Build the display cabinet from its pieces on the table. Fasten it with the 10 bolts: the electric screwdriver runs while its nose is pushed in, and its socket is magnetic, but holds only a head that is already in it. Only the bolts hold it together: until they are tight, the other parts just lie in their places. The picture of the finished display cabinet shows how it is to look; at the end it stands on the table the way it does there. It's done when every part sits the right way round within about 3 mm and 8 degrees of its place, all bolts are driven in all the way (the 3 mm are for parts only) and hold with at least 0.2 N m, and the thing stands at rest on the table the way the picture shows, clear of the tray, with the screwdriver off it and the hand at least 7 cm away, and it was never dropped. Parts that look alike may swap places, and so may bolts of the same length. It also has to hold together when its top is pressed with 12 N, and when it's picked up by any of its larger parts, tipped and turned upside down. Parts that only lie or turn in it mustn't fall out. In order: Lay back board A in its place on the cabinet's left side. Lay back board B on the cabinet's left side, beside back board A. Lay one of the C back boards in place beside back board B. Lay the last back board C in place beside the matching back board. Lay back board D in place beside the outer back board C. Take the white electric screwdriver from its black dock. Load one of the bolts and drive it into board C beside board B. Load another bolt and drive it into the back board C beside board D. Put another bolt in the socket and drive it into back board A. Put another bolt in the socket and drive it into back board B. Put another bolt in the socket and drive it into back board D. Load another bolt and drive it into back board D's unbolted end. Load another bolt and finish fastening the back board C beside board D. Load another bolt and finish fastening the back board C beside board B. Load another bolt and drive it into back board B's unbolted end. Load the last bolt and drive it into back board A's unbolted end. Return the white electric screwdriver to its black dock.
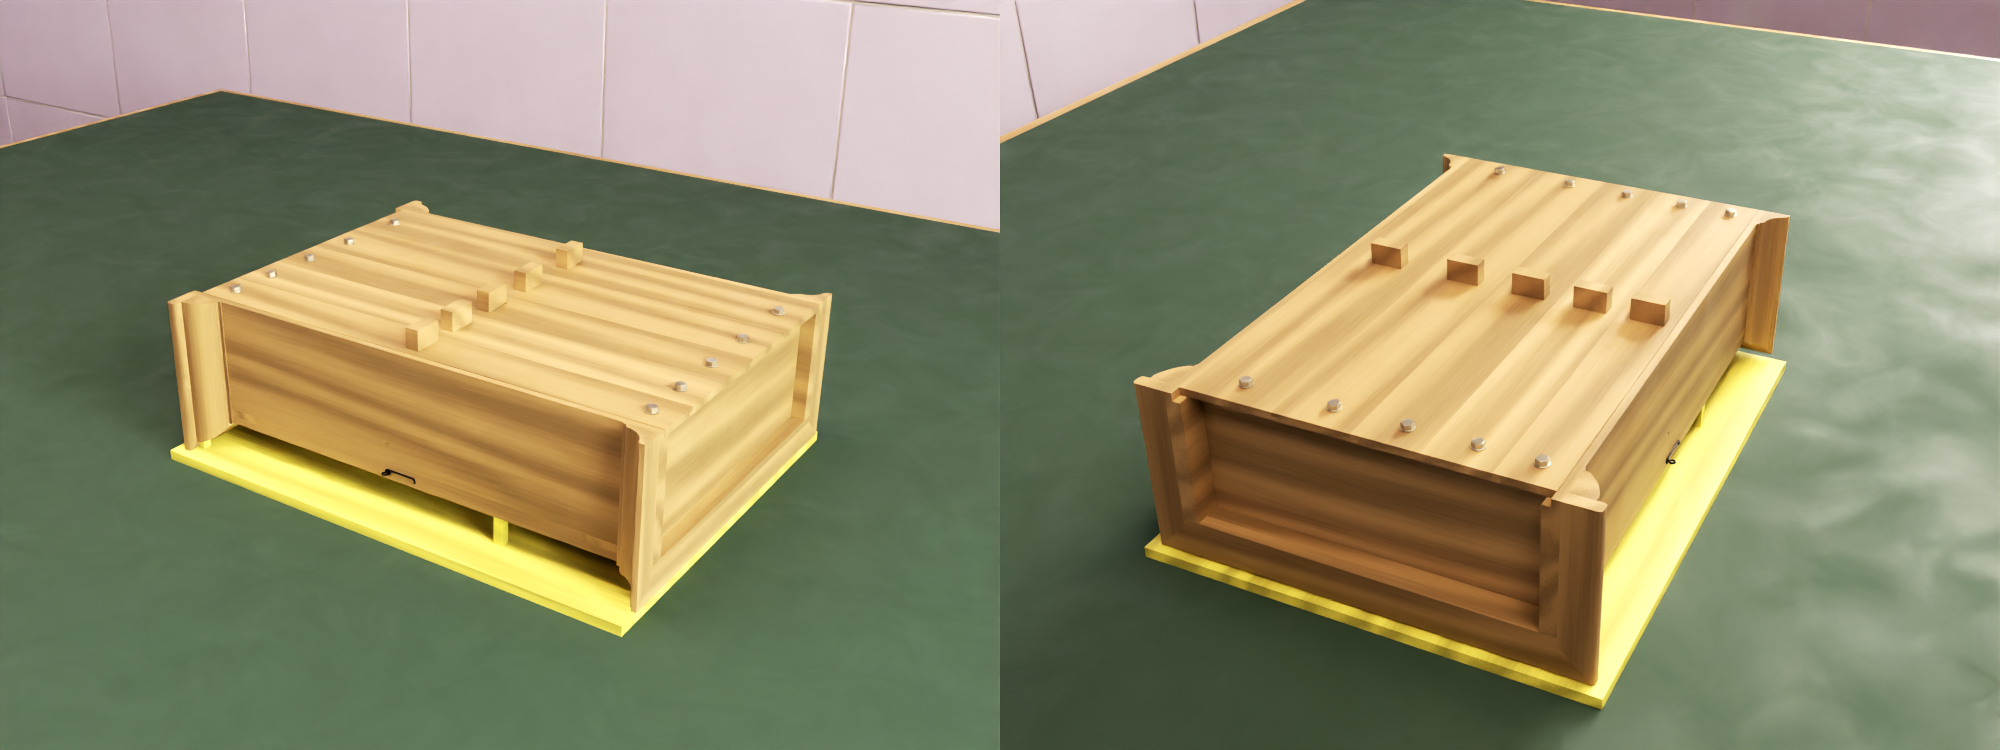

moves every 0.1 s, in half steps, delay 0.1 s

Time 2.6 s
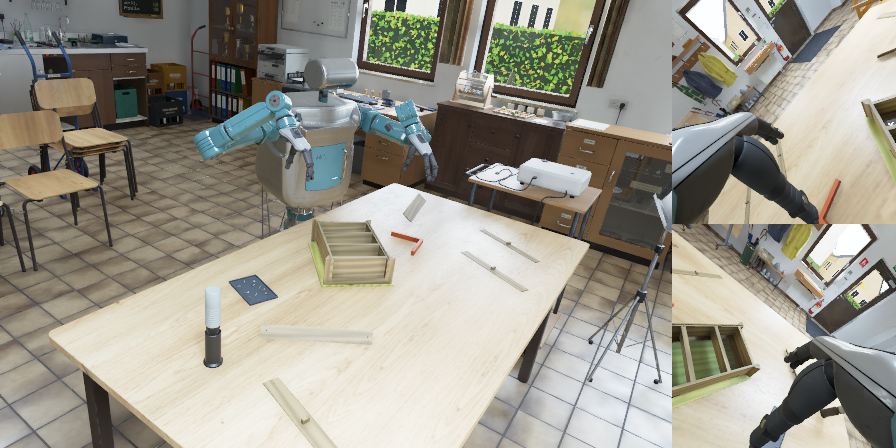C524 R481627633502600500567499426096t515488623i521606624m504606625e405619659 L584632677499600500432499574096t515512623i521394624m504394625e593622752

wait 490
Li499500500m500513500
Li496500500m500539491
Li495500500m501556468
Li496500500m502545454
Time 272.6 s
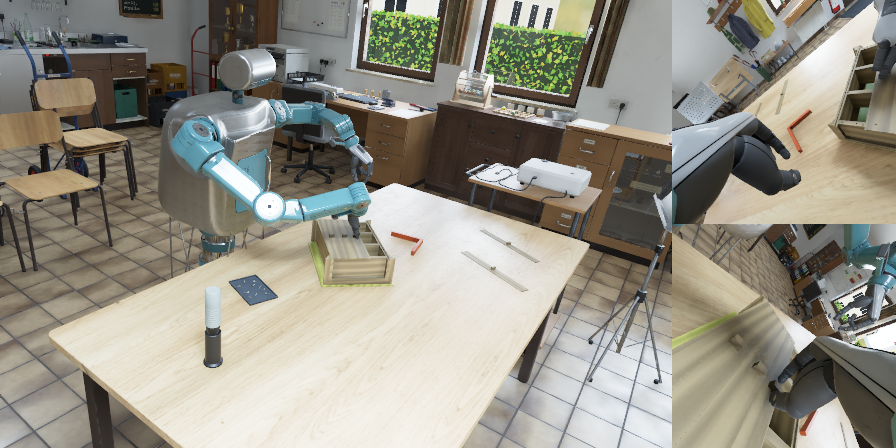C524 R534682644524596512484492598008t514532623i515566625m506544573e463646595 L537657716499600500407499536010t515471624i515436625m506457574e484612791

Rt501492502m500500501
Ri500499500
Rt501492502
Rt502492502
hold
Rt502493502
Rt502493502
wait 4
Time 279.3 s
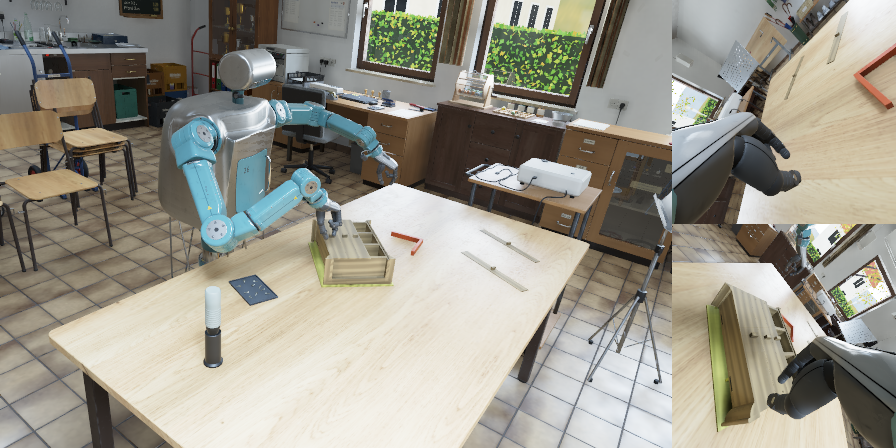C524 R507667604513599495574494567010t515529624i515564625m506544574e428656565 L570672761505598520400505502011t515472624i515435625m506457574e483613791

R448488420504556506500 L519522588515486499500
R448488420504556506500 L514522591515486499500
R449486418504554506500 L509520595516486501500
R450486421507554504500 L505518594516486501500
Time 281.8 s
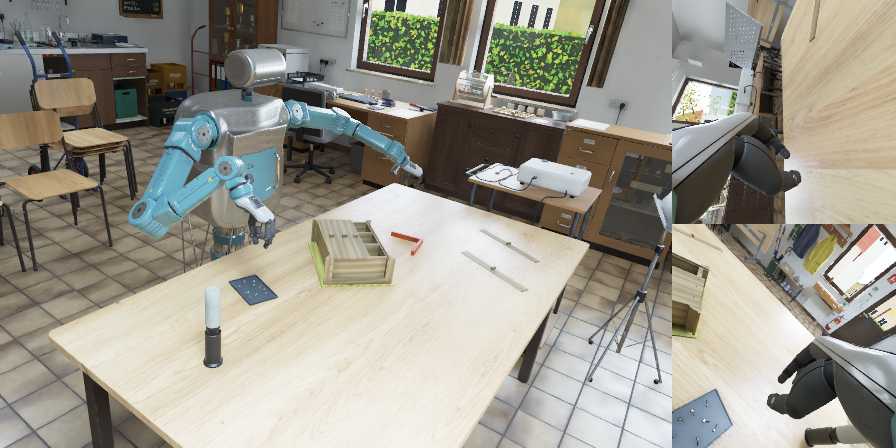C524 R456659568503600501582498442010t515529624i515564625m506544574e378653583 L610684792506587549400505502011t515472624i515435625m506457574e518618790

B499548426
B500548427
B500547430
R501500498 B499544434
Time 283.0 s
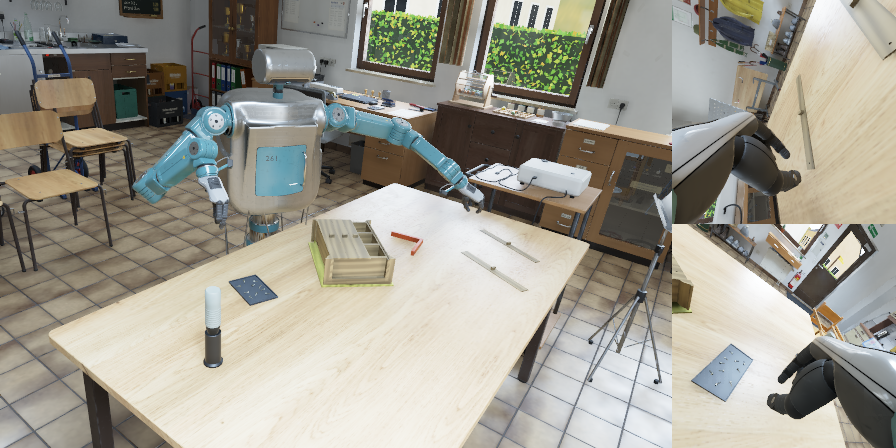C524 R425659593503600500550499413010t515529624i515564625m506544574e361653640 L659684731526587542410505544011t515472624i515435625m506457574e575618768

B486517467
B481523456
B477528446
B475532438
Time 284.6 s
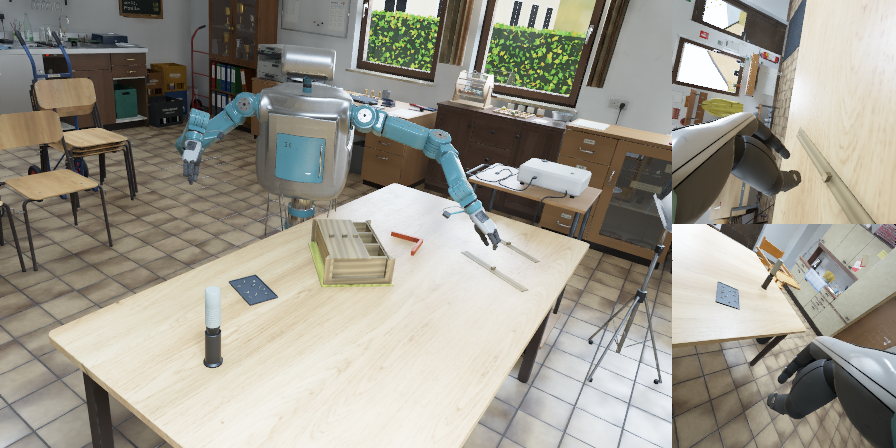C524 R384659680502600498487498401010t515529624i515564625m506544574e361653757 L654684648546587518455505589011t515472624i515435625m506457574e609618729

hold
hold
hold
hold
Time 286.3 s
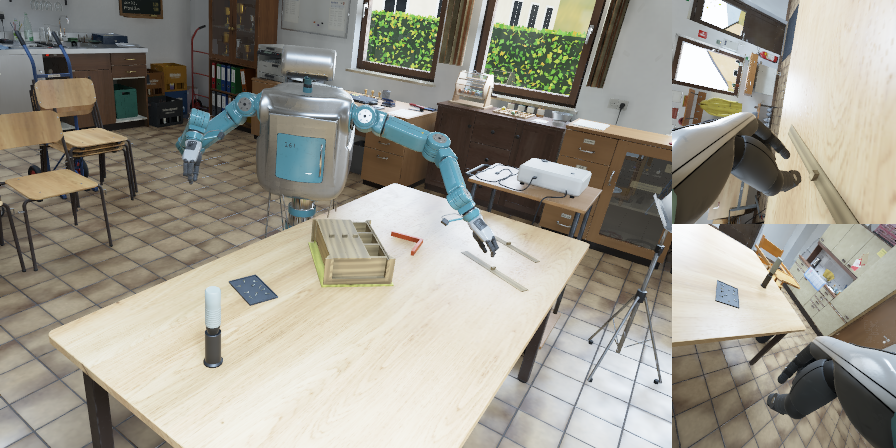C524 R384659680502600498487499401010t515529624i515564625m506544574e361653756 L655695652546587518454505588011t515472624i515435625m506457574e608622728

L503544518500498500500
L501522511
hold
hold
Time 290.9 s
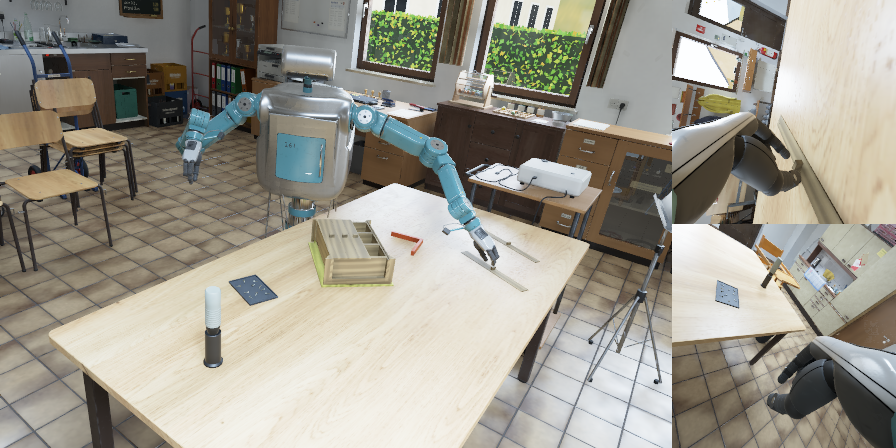C524 R384659680502600498487499401010t515529624i515564625m506544574e361653756 L659702654545587519453505588011t515472624i515435625m506457574e606627727

L511502499503500499500
L513500498
L513500498
L511500499
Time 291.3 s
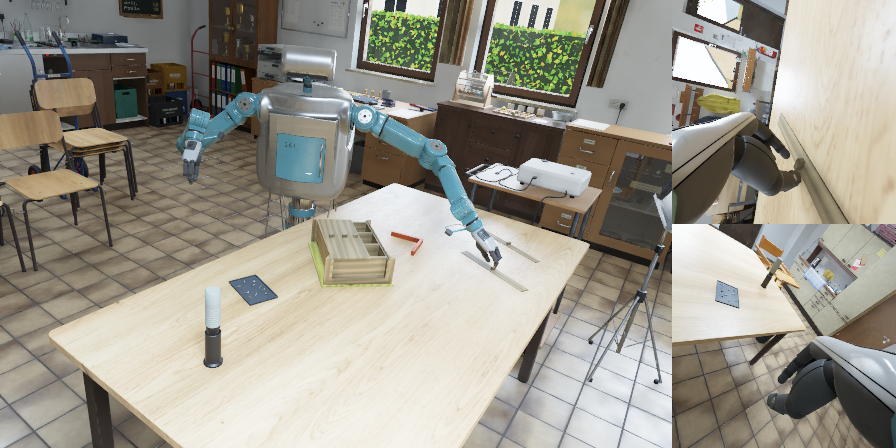C524 R384659680502600498487499401010t515529624i515564625m506544574e361653756 L661702654546587520453505588011t515472624i515435625m506457574e605628726

L511502499
L507504498
L503508499
L501510498
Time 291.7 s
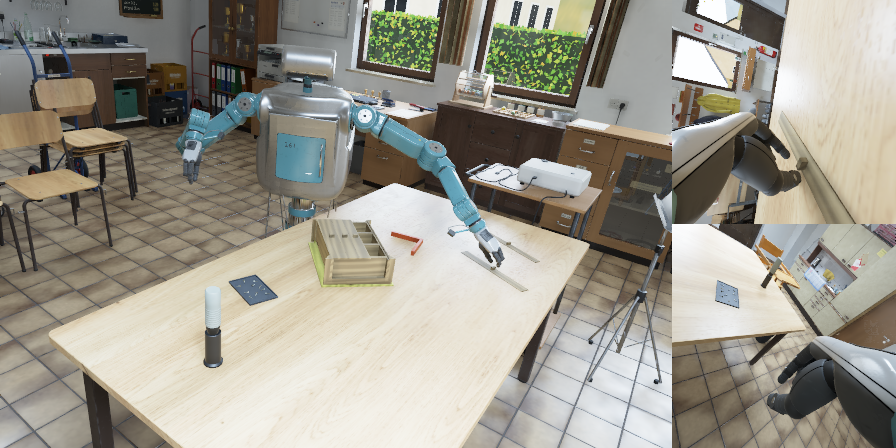C524 R384659680502600498487499401010t515529624i515564625m506544574e361653756 L663703653546587520453505588011t515472624i515435625m506457574e604629725

L500512500
L499510502
L499508502
L499508502
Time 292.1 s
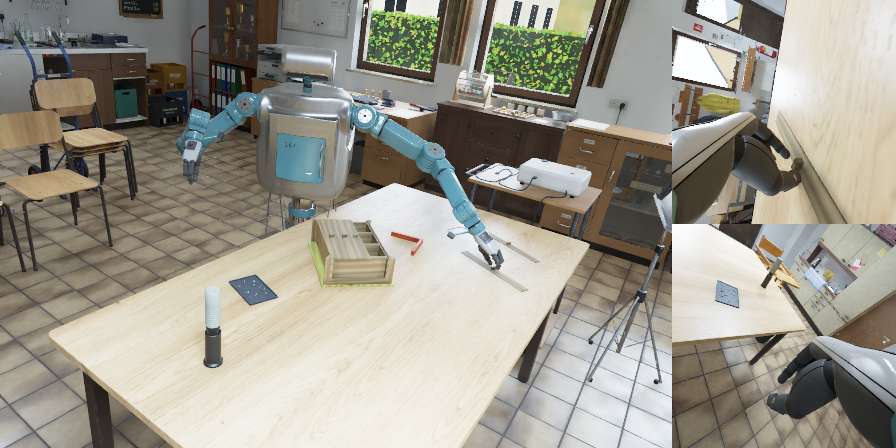C524 R384659680502600498487499401010t515529624i515564625m506544574e361653756 L663705654546587520453505588011t515472624i515435625m506457574e603631724

L500508500
L500506500
L500506500
L500506500
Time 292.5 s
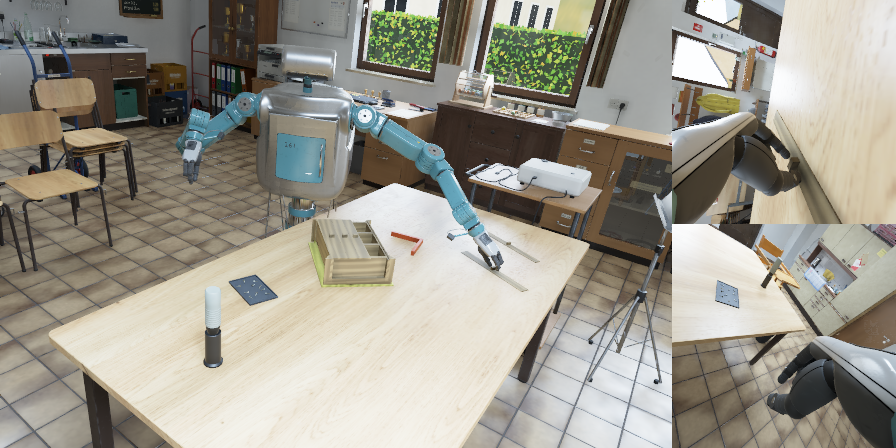C524 R384659680502600498487499401010t515529624i515564625m506544574e361653756 L663706654546587520453505588011t515472624i515435625m506457574e603632724

L500500500
hold
hold
hold
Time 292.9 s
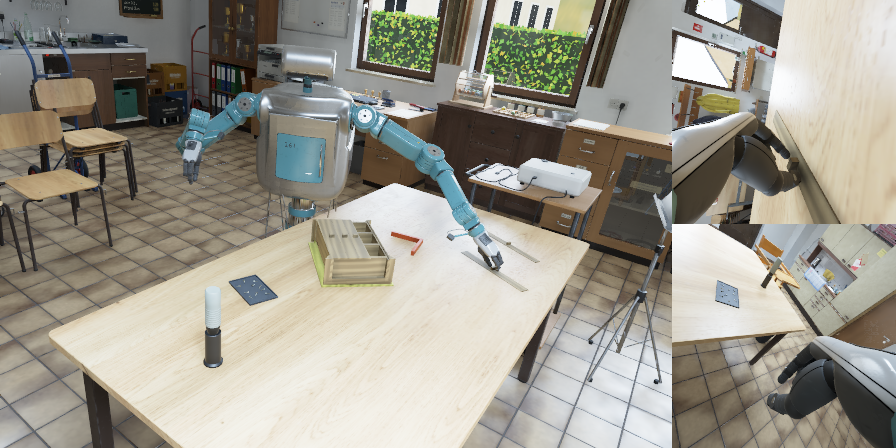C524 R384659680502600498487499401010t515529624i515564625m506544574e361653756 L663706654546587520453505588011t515472624i515435625m506457574e603632724

hold
hold
hold
L498500499
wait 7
Lt500496500i500503500
hold
Lt500496500i500503500
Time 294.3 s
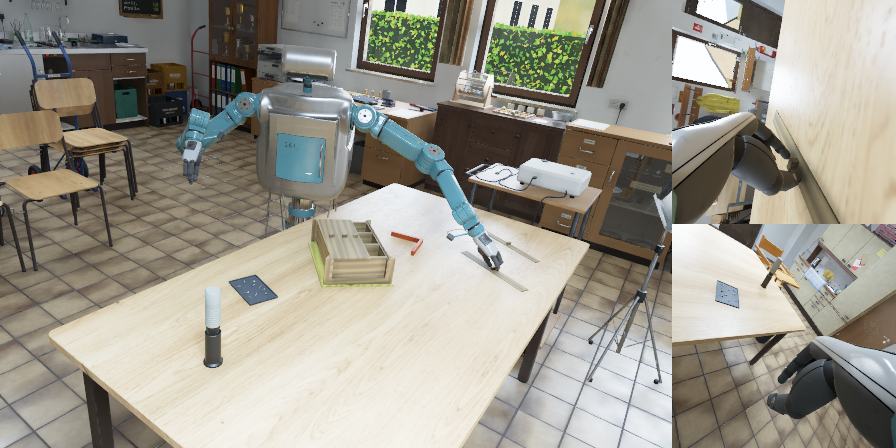C524 R384659680502600498487499401010t515529624i515564625m506544574e361653756 L663706654546587520453505588008t515469624i515437625m506457574e603632724

Lt500496500i500504500
hold
Lt500497500i500504500
Lt500497500i500504500
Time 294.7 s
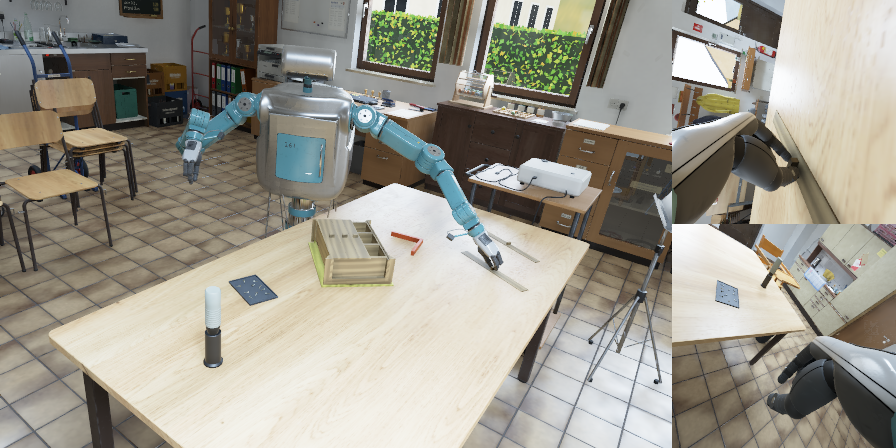C524 R384659680502600498487499401010t515529624i515564625m506544574e361653756 L663706654546587520453505588002t515466624i516441625m506457574e603632724

Lt500496500i500504500
Lt500496500i501504500
Lt500500499i500501500
Lt501496499i501504499m500500499
L500500500t501492497i501508497m500500497
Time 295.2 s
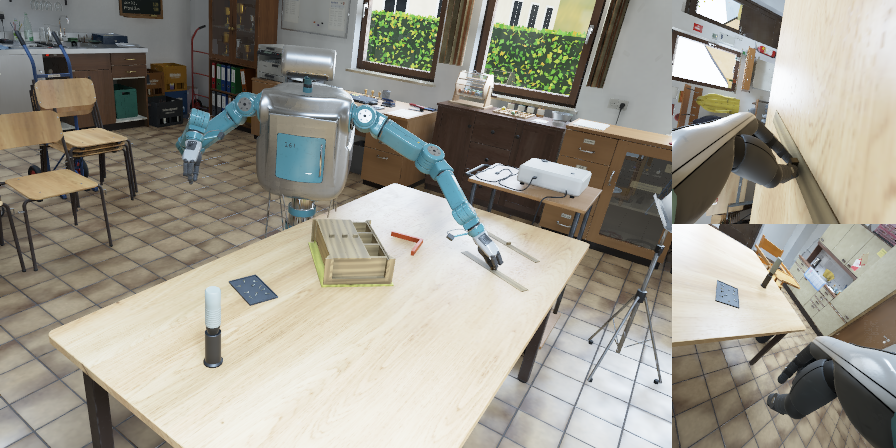C524 R384659680502600498487499401010t515529624i515564625m506544574e361653756 L663706654546587520453505588000t515464624i516444626m506457574e603632724

Lt501490497i502510496
Lm500500497
Lt501490497m500500497
Lm500500497
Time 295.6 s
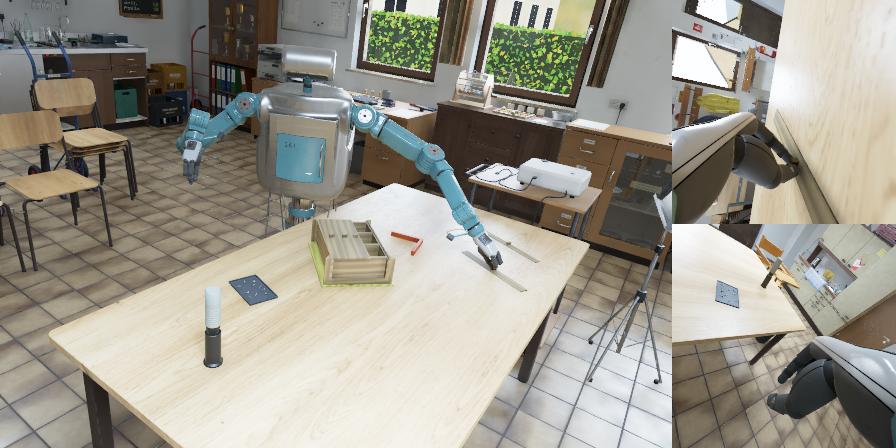C524 R384659680502600498487499401010t515529624i515564625m506544574e361653756 L663706654546587520453505588000t515463624i517445625m506456570e603632724

Lm500500497
Lm500500497
Lm500500497
Lm500500497
Lm500500497
hold
Lm500499498
hold
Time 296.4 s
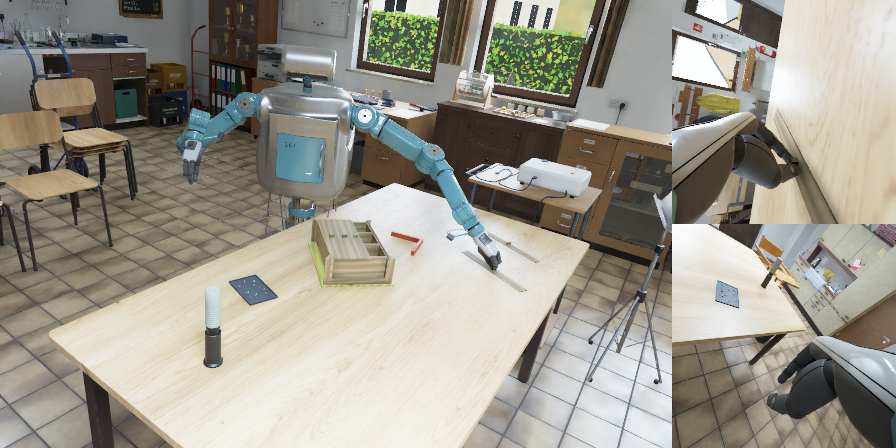C524 R384659680502600498487499401010t515529624i515564625m506544574e361653756 L663706654546587520453505588000t515463624i517445625m507455563e603632724

Lm500499499
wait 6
L500482500
L502456501
L501428503
L497408503
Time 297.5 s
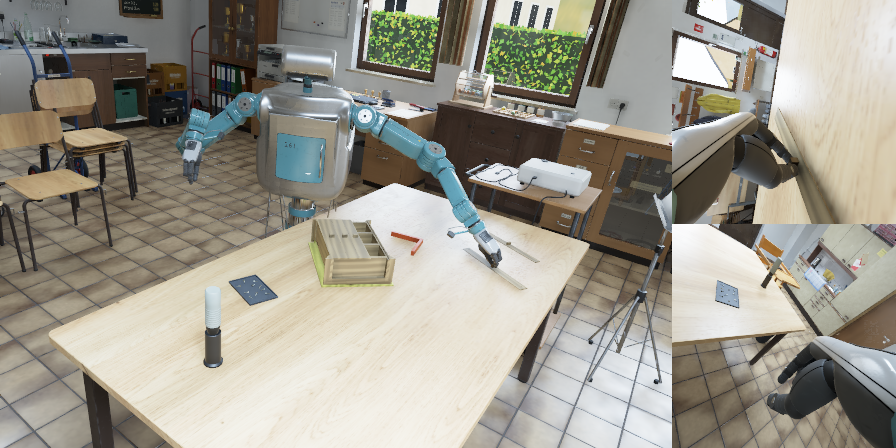C524 R384659680502600498487499401010t515529624i515564625m506544574e361653756 L663700654546587520453505588000t515462624i517445625m507455563e606626727

L483400494
L465404484499502502500t502491497
L446426472500506500500
L430452464500508500500
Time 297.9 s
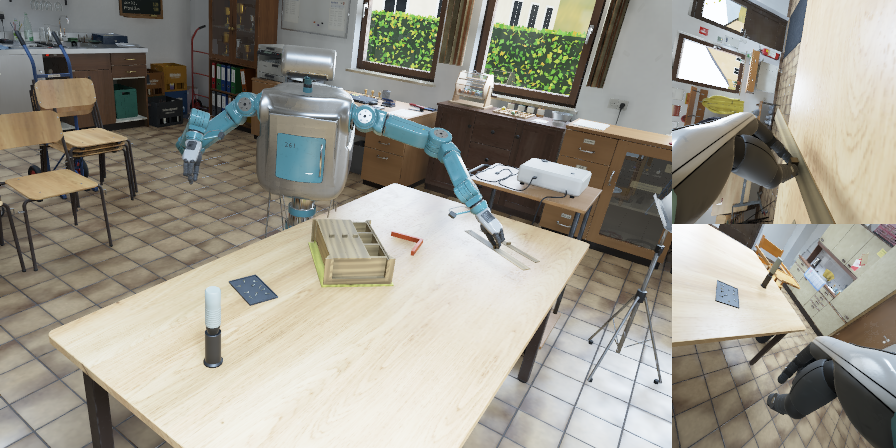C524 R384659680502600498487499401010t515529624i515564625m506544574e361653756 L658680652546587519454505589000t516462624i517445625m507455563e610614731

L415476457500508500500
L406488452502508501500
L403494449502508501500
L404494447500510500500
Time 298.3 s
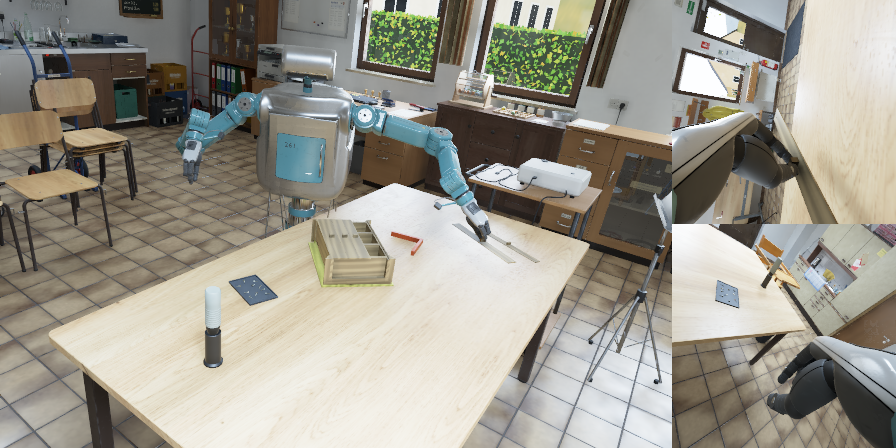C524 R384659680502600498487499401010t515529624i515564625m506544574e361653756 L639675642547587516460505591000t516462624i517445625m507455563e608619726

L405494450500510500500
L406496459500510500500
L403498474500508500500e480522470
L398500490500508500500
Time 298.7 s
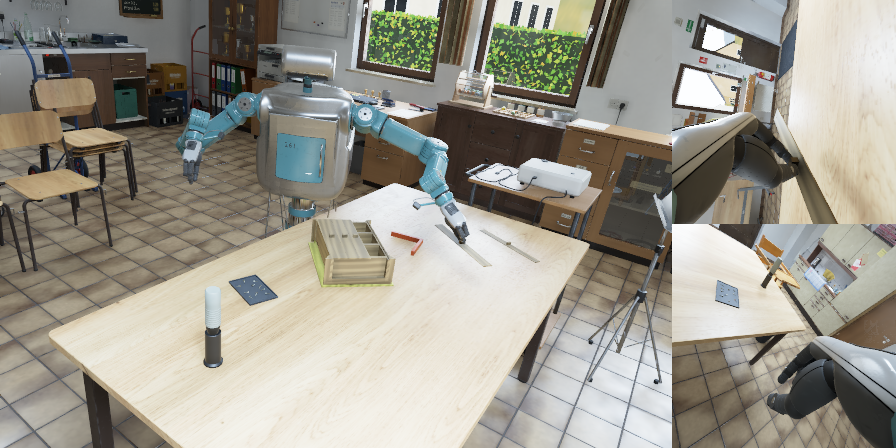C524 R384659680502600498487499401010t515529624i515564625m506544574e361653756 L618674633548587513467505594000t516462624i517445625m507455563e603626719

L396500502499508502500
L396498510499508502500
L396494516500506500500
L396492523500506500500
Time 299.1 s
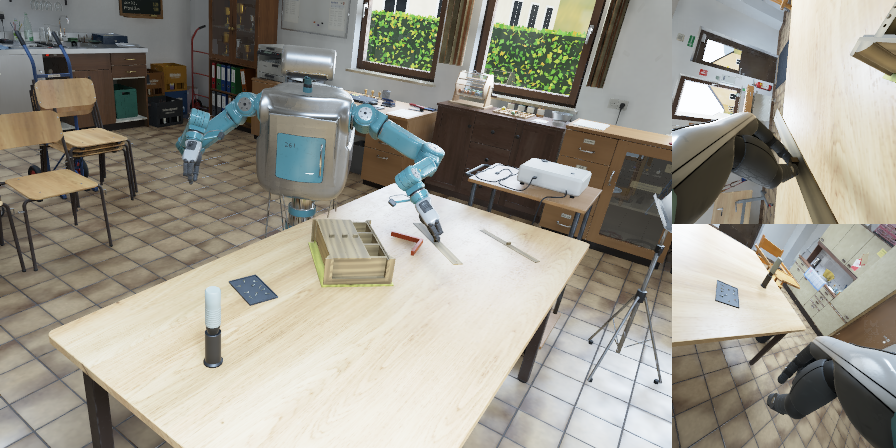C524 R384659680502600498487499401010t515529624i515564625m506544574e361653756 L595673633549587509472505596000t516462624i517445625m507455563e600630716

L395494524502506501500i501509497
L396496527502506501500
L397498525502506501500e464526467
L397498525500506500500
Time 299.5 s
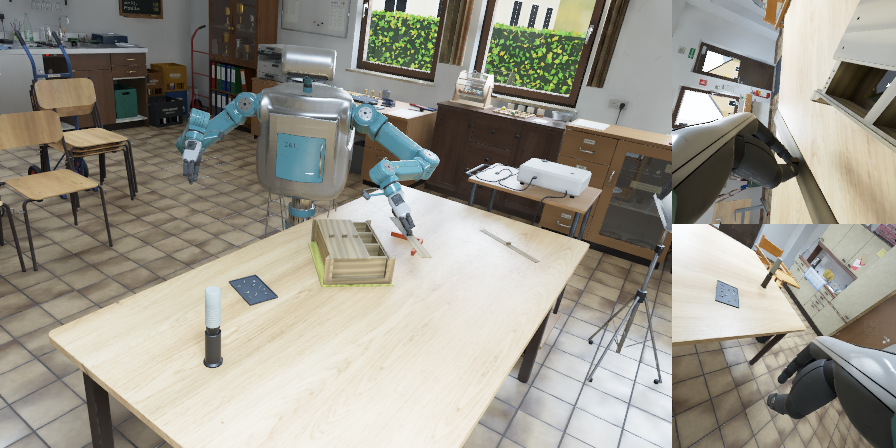C524 R384659680502600498487499401010t515529624i515564625m506544574e361653756 L573672639549587507477505597000t516462624i517444625m507455563e593636710

L397496525500506500500
L398498528502506501500
L410506523503506499500
L425516515500504500500
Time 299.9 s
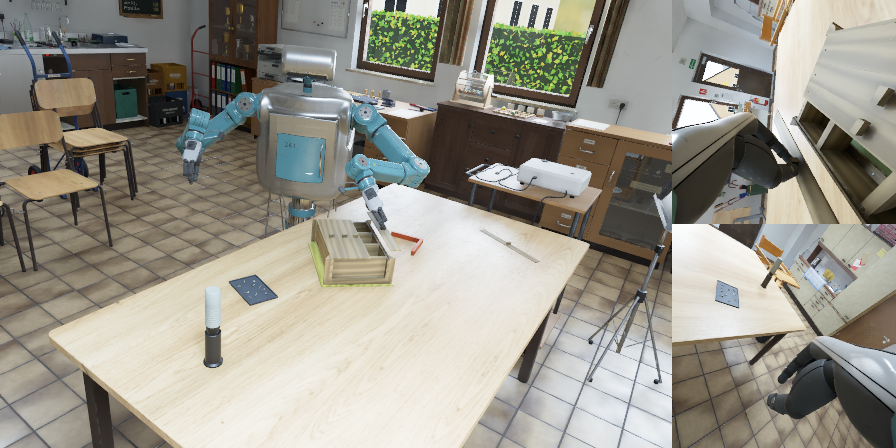C524 R384659680502600498487499401010t515529624i515564625m506544574e361653756 L551672645549587505482504598000t516462624i517445625m507455563e582643703

L451524507500502500500
L479530501
L494524498
L498512499e504498501
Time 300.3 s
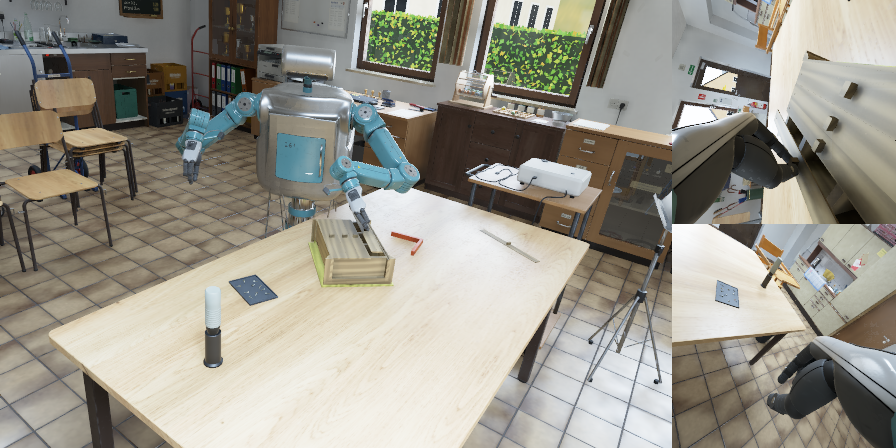C524 R384659680502600498487499401010t515529624i515564625m506544574e361653756 L542677646550586505483505598000t516462624i517445625m507455563e577647702

hold
hold
hold
hold
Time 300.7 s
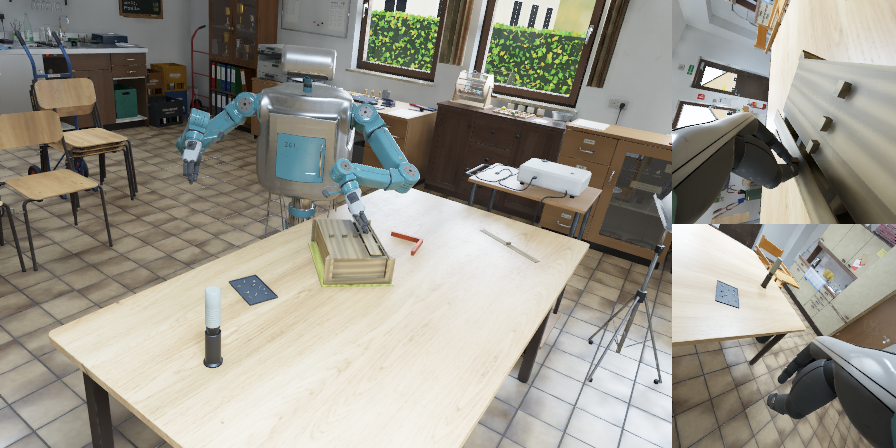C524 R384659680502600498487499401010t515529624i515564625m506544574e361653756 L542678646550587505483505598000t516462624i517445625m507455563e577646702

Lt501491497
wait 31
L501504503498498499500
L501506504496498499500
L501508504
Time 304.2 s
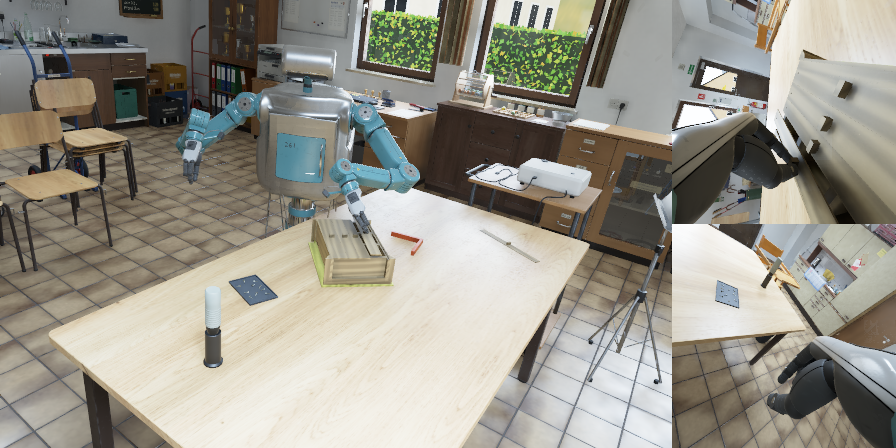C524 R384659680502600498487499401010t515529624i515564625m506544574e361653756 L542678647550586504482505598000t516462624i517445625m507455563e577647702

L502508501
L502508501
L500508500
L500506500
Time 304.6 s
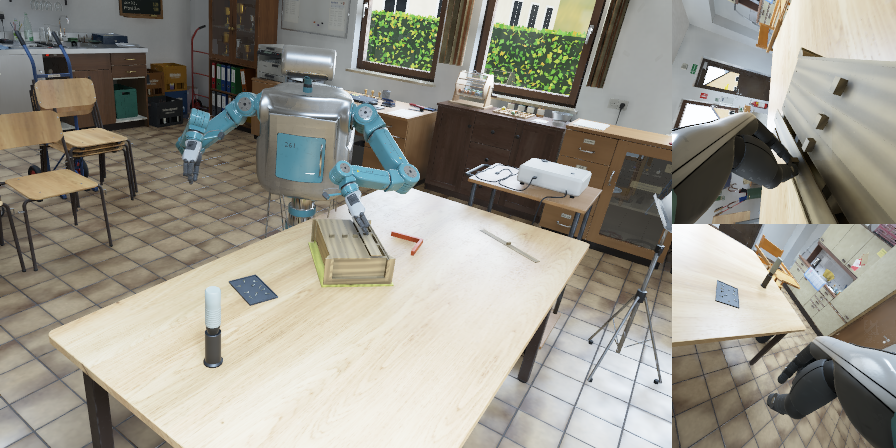C524 R384659680502600498487499401010t515529624i515564625m506544574e361653756 L542680647550586504482506598000t516462624i517445625m507455563e578647703

L500506500
L500508500
L499510497
L499510497i501510496
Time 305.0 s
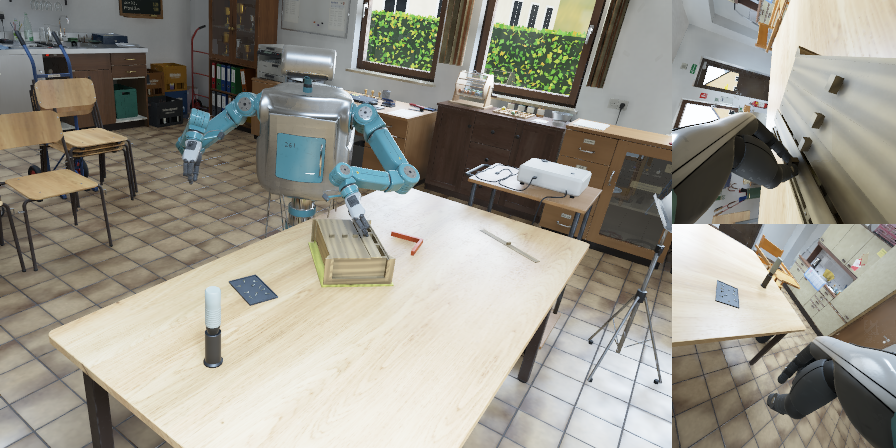C524 R384659680502600498487499401010t515529624i515564625m506544574e361653756 L542682647550586504482506598000t516462624i517445625m507455563e577648703

L500500500
hold
hold
hold
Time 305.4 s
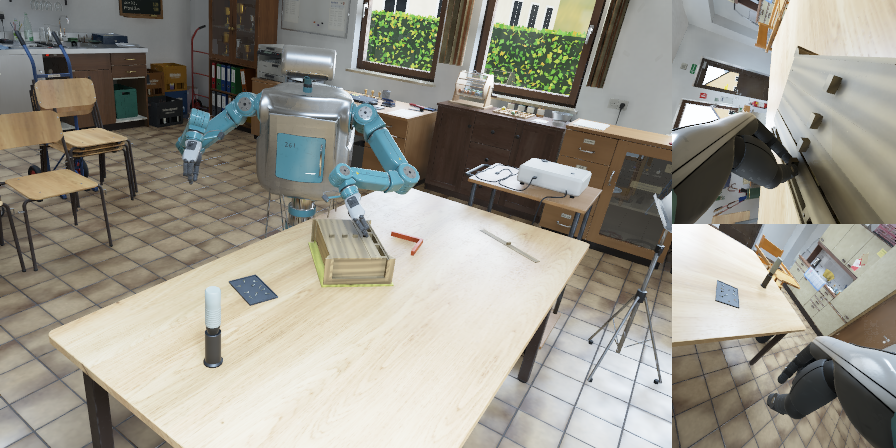C524 R384659680502600498487499401010t515529624i515564625m506544574e361653756 L542682647550586504482506598000t515463624i516445625m507455563e577648703

hold
hold
hold
hold
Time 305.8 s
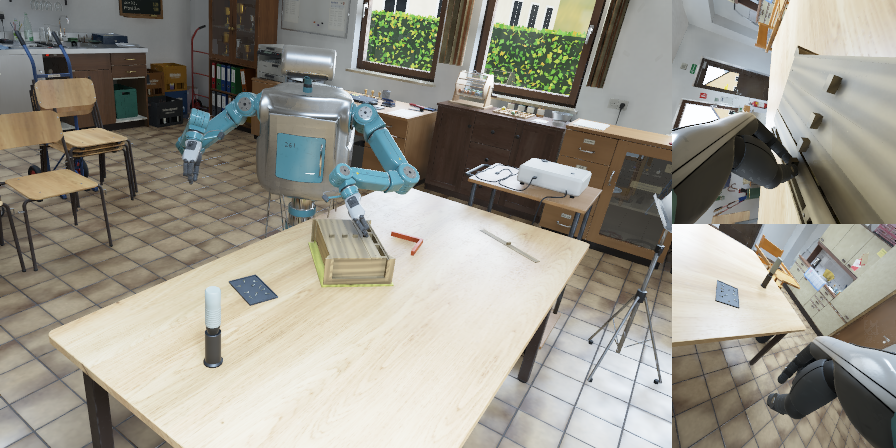C524 R384659680502600498487499401010t515529624i515564625m506544574e361653756 L542682647550586504482506598000t515463624i516445625m507455563e577648703

L498500499
L496500499
L496502499
hold
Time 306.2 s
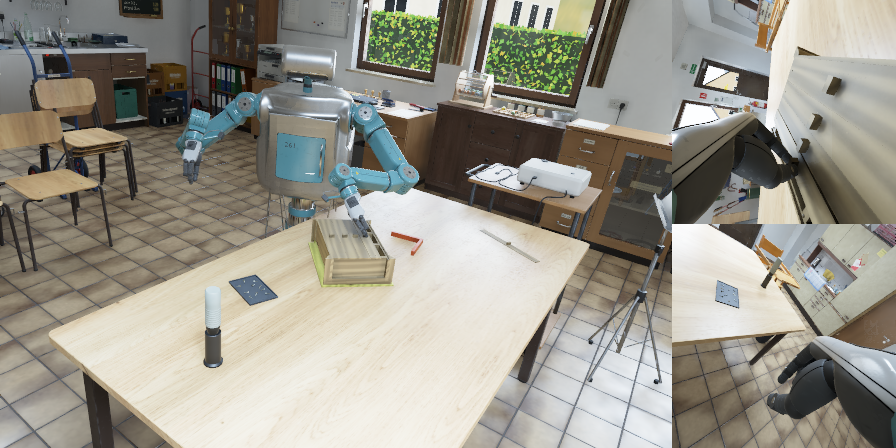C524 R384659680502600498487499401010t515529624i515564625m506544574e361653756 L542682647550586504482506598000t516460623i517448624m507455563e577648703

L498502499t500493498i501506498
hold
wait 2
L502500501
hold
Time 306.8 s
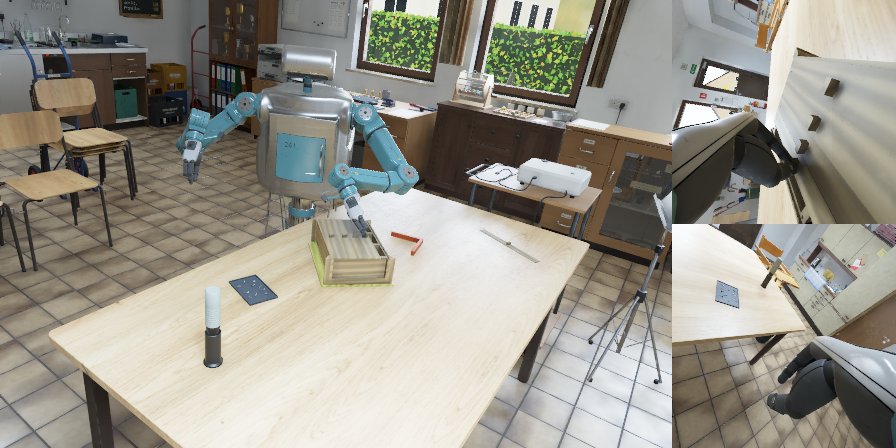C524 R384659680502600498487499401010t515529624i515564625m506544574e361653756 L542682647550586504482506598000t516460623i517448624m507455563e577648703

hold
hold
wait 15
Lt501493498
L499500502
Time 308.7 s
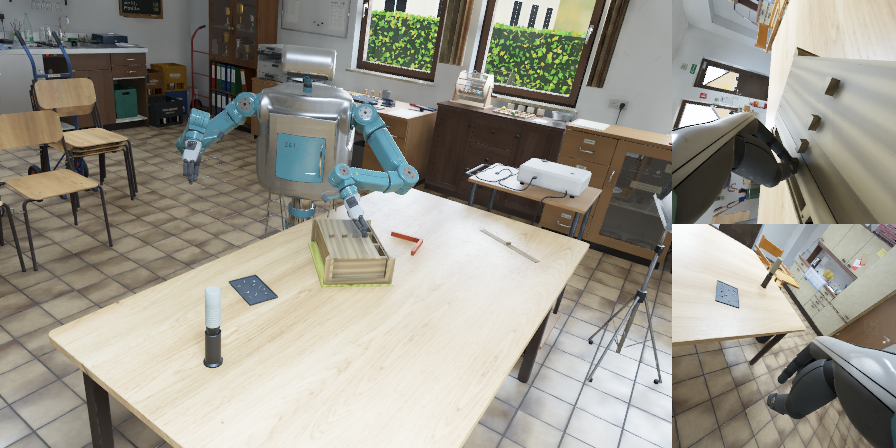C524 R384659680502600498487499401010t515529624i515564625m506544574e361653756 L542682647550586504482506598000t516460623i517448624m507455563e577648703

Li501507498
L502500501
L502500501
Li501508497
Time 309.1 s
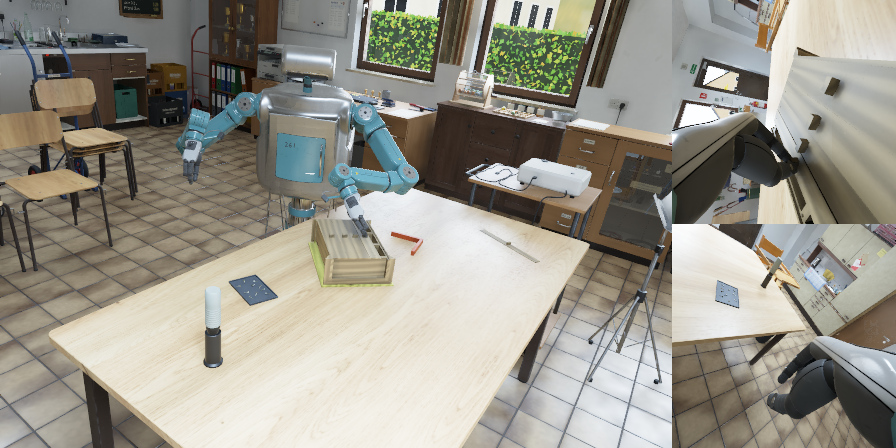C524 R384659680502600498487499401010t515529624i515564625m506544574e361653756 L542682647550586503482506598000t516459623i517448625m507455563e577648703

L504500501
Lt500493498
L504502499
L501502498t501492497
